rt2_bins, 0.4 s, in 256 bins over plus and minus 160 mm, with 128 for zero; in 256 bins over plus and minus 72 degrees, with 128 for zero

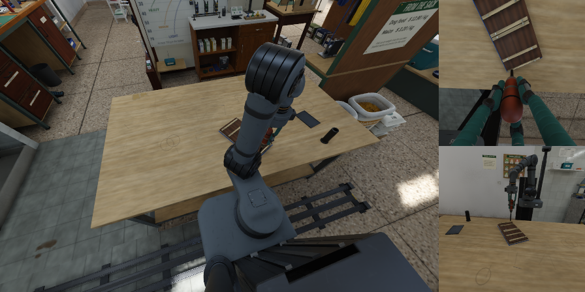R 357 -195 190, 1 0 -100, 71 -70 0, 33. Base. Camera 8 148 768, 54 -16 -83, -29 -96 0

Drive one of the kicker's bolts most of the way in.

0 128 128 128 128 128 128 255 128 128 128
